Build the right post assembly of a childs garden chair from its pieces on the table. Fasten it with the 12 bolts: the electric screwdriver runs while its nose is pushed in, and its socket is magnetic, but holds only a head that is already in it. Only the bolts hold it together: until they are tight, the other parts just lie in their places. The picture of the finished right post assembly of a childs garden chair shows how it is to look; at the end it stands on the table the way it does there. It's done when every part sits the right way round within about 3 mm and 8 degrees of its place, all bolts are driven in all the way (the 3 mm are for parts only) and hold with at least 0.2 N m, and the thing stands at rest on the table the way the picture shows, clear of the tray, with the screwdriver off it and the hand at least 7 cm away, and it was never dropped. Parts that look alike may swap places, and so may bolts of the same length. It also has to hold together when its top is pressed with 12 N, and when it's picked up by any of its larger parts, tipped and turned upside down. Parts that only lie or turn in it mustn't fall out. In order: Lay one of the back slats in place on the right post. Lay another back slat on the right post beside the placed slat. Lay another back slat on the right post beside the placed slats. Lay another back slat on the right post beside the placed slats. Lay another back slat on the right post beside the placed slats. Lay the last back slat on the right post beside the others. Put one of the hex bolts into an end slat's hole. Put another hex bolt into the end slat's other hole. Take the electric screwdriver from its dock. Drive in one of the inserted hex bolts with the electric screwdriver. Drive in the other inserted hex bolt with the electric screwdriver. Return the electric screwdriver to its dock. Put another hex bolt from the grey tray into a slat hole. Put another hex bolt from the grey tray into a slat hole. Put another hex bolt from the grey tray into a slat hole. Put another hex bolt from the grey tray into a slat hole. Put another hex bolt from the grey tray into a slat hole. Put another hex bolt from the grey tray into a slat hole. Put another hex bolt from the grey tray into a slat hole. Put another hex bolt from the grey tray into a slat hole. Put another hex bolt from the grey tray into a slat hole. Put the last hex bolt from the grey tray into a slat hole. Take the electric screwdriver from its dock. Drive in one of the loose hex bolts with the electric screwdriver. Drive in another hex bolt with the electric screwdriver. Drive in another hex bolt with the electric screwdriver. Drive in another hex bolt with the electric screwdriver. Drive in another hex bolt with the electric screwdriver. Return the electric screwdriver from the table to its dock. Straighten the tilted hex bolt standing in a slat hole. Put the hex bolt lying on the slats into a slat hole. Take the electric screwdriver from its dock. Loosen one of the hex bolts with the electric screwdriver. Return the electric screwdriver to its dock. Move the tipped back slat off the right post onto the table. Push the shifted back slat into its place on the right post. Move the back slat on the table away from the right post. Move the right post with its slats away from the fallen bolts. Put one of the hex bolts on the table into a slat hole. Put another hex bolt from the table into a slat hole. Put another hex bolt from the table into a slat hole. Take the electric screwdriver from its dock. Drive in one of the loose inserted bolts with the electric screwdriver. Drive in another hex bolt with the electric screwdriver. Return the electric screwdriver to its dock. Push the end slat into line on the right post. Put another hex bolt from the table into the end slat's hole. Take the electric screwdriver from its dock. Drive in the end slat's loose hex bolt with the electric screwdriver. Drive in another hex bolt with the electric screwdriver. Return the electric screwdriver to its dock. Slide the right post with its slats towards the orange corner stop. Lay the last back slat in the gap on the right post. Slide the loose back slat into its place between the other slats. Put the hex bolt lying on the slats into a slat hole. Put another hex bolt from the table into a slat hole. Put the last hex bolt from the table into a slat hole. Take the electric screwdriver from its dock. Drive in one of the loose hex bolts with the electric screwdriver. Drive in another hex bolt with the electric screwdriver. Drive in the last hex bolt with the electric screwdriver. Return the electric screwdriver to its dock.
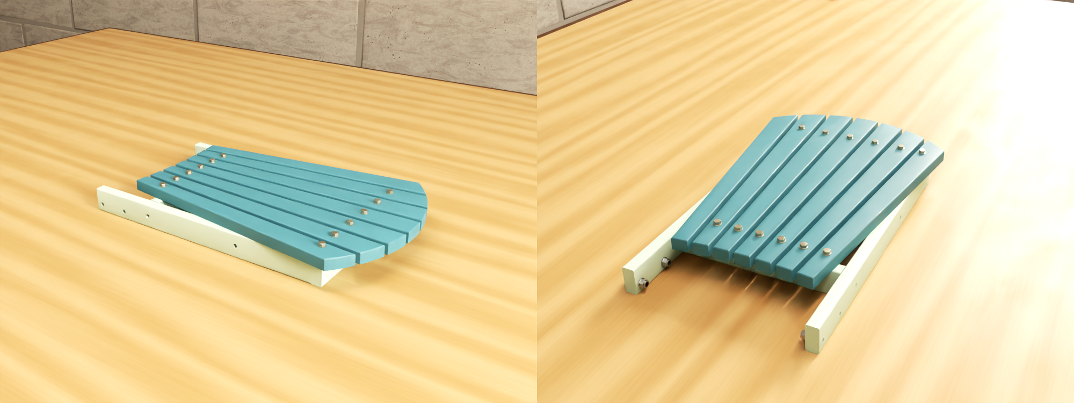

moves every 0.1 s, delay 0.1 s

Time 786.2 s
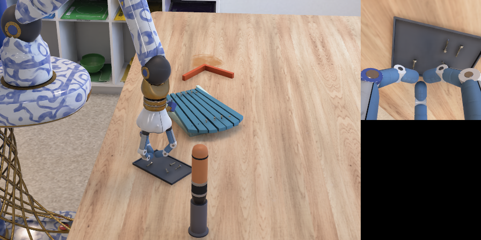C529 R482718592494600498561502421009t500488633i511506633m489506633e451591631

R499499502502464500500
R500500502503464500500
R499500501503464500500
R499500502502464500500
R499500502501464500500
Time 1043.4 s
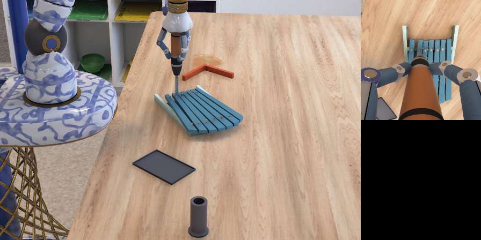C529 R498682683498600506600502493029t500475646i519511645m482510644e445570643

Rt501523488
Rt501523488i477482484
Rt501523488
Rt501523488
Rt501523488
Rt501523488
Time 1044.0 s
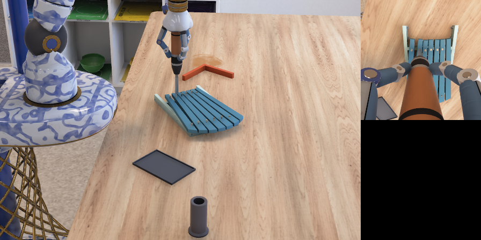C529 R498681683498600506600502493029t500476645i519511645m482510644e445570643

Rt501523488
Rt501523488
Rt501523488
Rt501523488
Rt501523488
Rt501523489
Rt501523489
Rt501523488
Rt501523488
Rt501523488
Rt501523488
Rt501523488
Rt501523488
Rt501523488
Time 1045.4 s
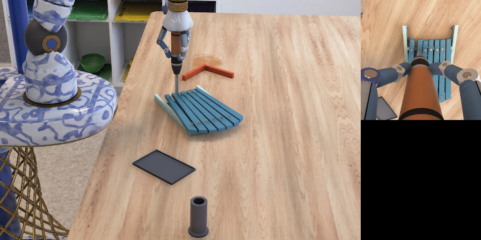C529 R498681683498600506600502493029t500475646i519511645m482510644e445570643

Rt501523488
Rt501523488
Rt501523488m517489489
Rt501523488
Rt501523488
Rt501523488
Rt501523488
Rt501523488
Rt501523488
Rt501523489
Rt501523489
Rt501523489
R499498499t501523489
R498498498t501523489
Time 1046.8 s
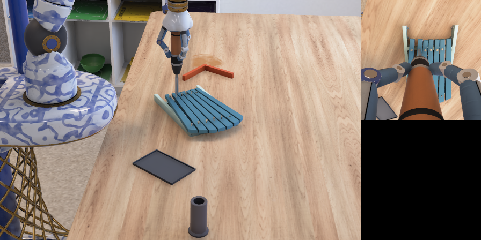C529 R498681683498600506600502493029t500475646i519511645m482510644e445570643

R497499498t501523489
R497499499t501523489
R497498499t501523489
R498498499t501523489
Rt501523489
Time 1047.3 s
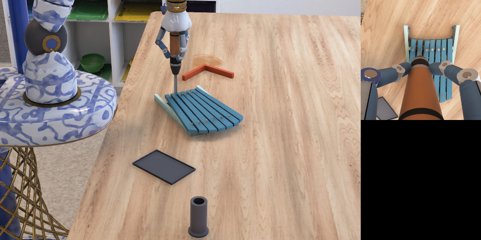C529 R497681682499600506600502493029t500475646i519511645m482510644e444569642

Rt501523489
Rt501523489
Rt501523489
Rt501523489
Rt501523489
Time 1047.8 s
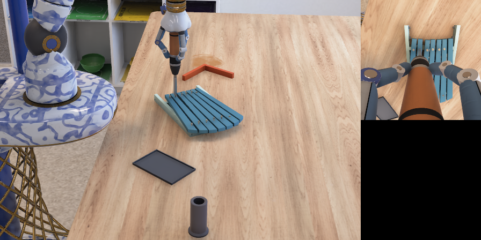C529 R497681682499600506600502493029t500475646i519511645m482510644e444569642

Rt501523489
Rt501523489
R499500499t501523489
R499503499t501523489
R500505500t501523489
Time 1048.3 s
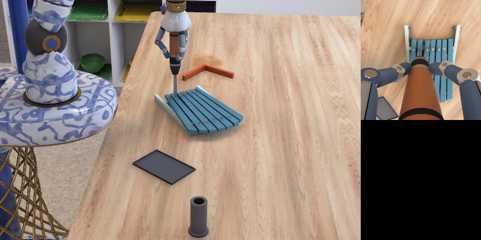C529 R497681682499600506600502493029t500475646i519511645m482510644e444569642

R500506500t501523489
R500507500t501523489m517489490
Rt501523489
R500504500t501523489i477481484
R500505500t501523489
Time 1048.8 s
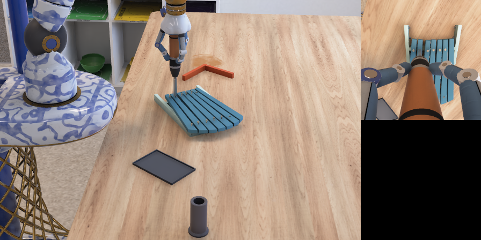C529 R497683682499600506600502492029t500476646i519511645m482510644e445570643

R500505500t501523489
R500506500t501522489
Rt501522489
R499506500t501522489
Rt500521490i475487485m521488487
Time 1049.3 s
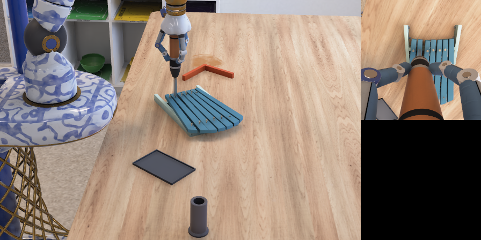C529 R497684682499600506600502493029t500475646i519511645m482510644e446570643

hold
hold
Ri476485485
hold
hold
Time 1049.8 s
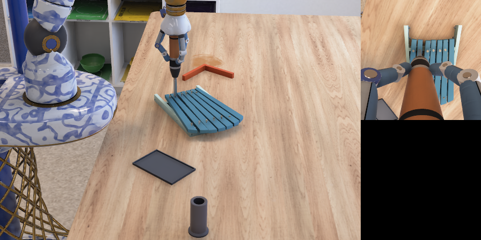C529 R497684682499600506600502493029t500476645i519512645m482510644e446570643

hold
R500508500
R500510500
R500511500
R500512500
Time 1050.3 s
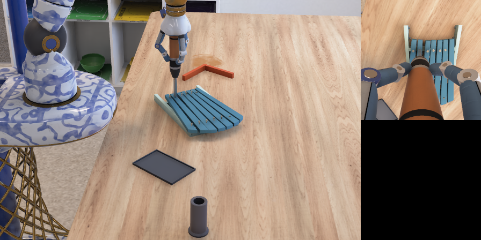C529 R497684682499600506600502493029t500476645i519511645m482510644e446570643

hold
R500513500
hold
hold
hold
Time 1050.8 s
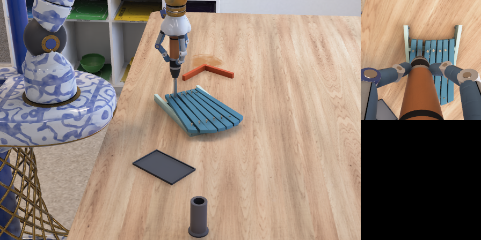C529 R497684682499600506600502493028t500476645i519511645m482510644e446570643

R499513500
hold
R500513500
R500513500
hold
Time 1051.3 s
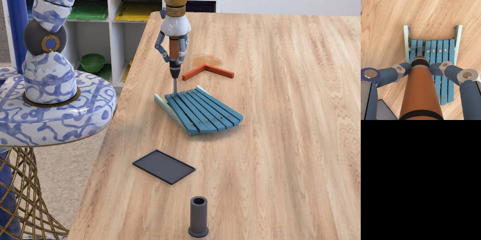C529 R497685682499600506600502493028t500476645i519511645m482510644e446570643

hold
R500514500
hold
R500513500
hold
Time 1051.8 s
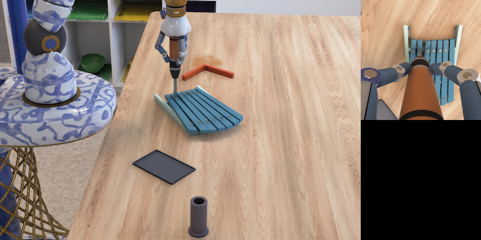C529 R497685682499600506600502493028t500476645i519511645m482510644e446570643

hold
R500513500
R500514500
hold
hold
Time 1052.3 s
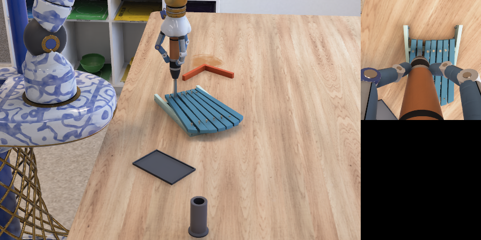C529 R497685682499600506600502493028t500476645i519511645m482510644e447570643

hold
hold
hold
hold
R500513500
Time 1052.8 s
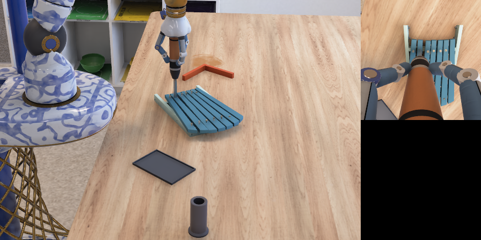C529 R497685682499600506600502493029t500475646i521508645m484513643e447570644

hold
hold
hold
hold
hold
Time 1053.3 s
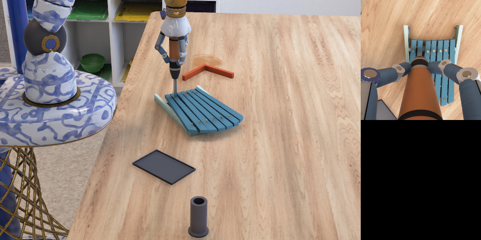C529 R497685682499600506600502493029t500475646i521509645m484512643e447570643

hold
hold
hold
hold
hold
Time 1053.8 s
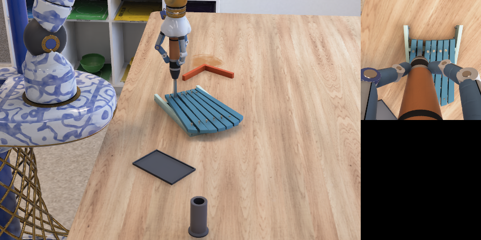C529 R497685682499600506600502493029t500475646i521509645m484512643e447570643

hold
hold
hold
hold
hold
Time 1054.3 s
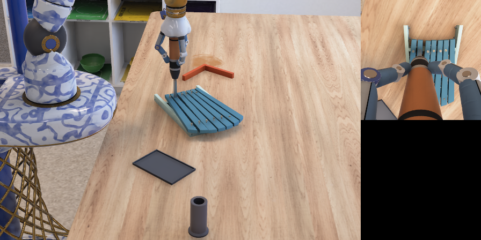C529 R497685682499600506600502493029t500475646i521509645m484512643e447570643

hold
hold
hold
hold
hold
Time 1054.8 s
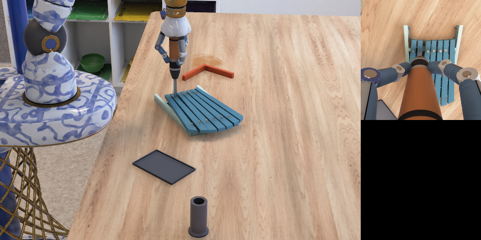C529 R497685682499600506600502493029t500475646i521509645m484512643e447570643

hold
hold
hold
hold
hold
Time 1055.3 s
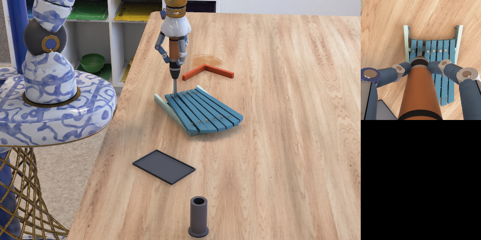C529 R497685682499600506600502493029t500475646i521509645m484512643e447570643

hold
hold
hold
hold
hold
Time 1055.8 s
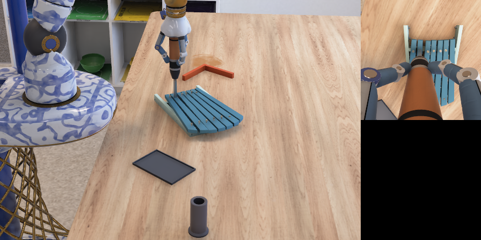C529 R497685682499600506600502493029t500475646i521509645m484512643e447570643

hold
hold
hold
hold
hold
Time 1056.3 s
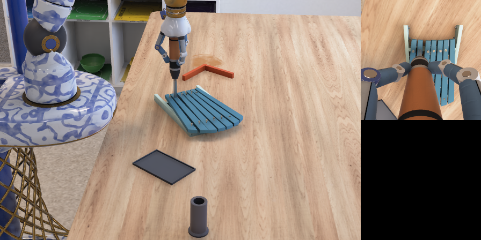C529 R497685682499600506600502493029t500475646i521509645m484512643e447570643

hold
hold
hold
hold
hold
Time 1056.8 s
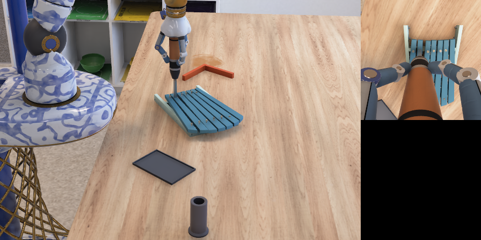C529 R497685682499600506600502493029t500475646i521509645m484512643e447570643

hold
hold
hold
hold
hold
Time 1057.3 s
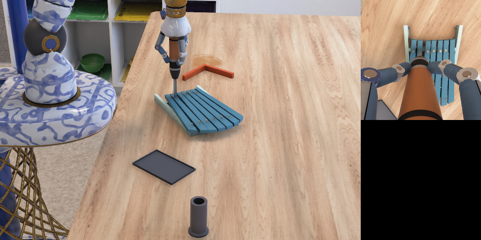C529 R497685682499600506600502493029t500475646i520509645m484512643e447570643

hold
hold
hold
hold
hold
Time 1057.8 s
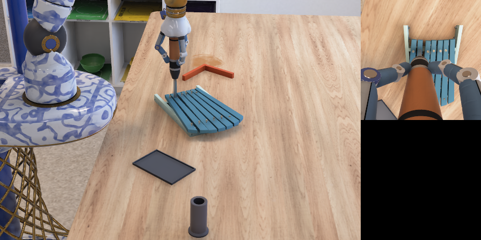C529 R497685682499600506600502493029t500475646i520509645m484512643e447570643

hold
hold
hold
hold
hold
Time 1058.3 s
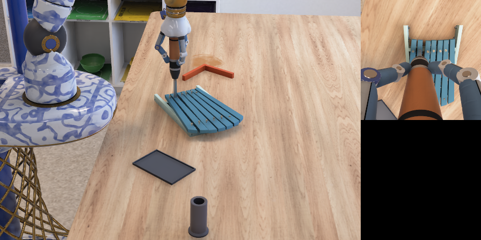C529 R497685682499600506600502493029t500475646i520509645m484512643e447570643

hold
hold
hold
hold
hold
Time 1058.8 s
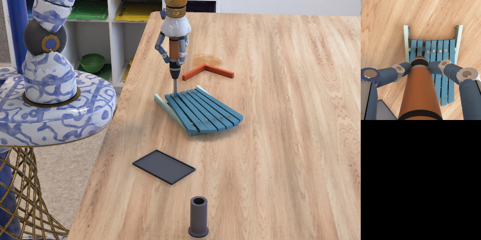C529 R497685682499600506600502493029t500475646i520509645m484512643e447570643

hold
hold
hold
hold
hold
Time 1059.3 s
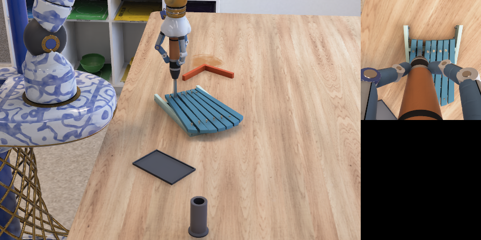C529 R497685682499600506600502493029t500475646i520509645m484512643e447570643

hold
hold
hold
hold
hold
